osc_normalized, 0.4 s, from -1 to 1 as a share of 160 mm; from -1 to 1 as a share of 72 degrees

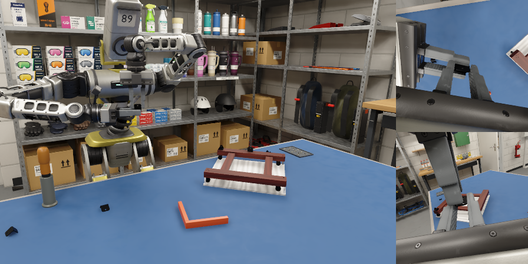R 386 -40 293, 34 94 0, 94 -34 0, 18. L 380 -38 317, 0 0 -100, 33 94 0, 26. Base. Camera 1395 -386 507, -83 49 -26, 51 86 1

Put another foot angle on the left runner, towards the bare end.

[0.000, 0.000, 0.000, 0.000, 0.000, 0.000, 0.42, 0.000, 0.000, 0.000, 0.000, 0.000, 0.000, 0.60, 0.000, 0.000, 0.000]
